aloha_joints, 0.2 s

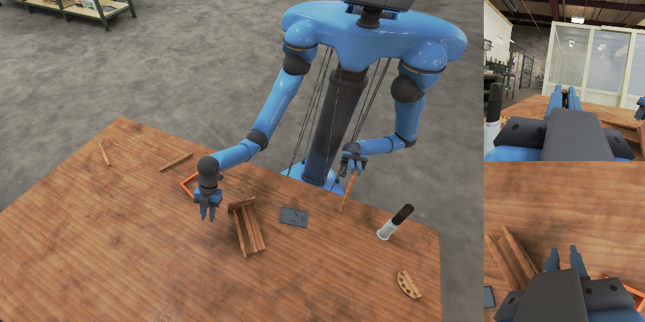R joints 12 44 74 8 -99 -21, 721 -318 861, 34 8 -94, 21 -98 -1, 23. L joints -45 -35 137 -110 -51 93, 374 134 991, 91 9 41, 11 -99 -3, 13. Torso joints 527. Base. Camera 1079 2 1724, -59 -28 -76, -43 90 -1
[-0.794, -0.611, 2.384, -1.920, -0.885, 1.622, 0.14, 0.207, 0.768, 1.287, 0.142, -1.730, -0.373, 0.25, 0.527, 0.000, 0.000, 0.000]

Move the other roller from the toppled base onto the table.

[-0.792, -0.611, 2.384, -1.922, -0.884, 1.624, 0.00, 0.129, 0.823, 1.188, 0.145, -1.709, -0.420, 0.25, 0.527, 0.000, 0.000, 0.000]
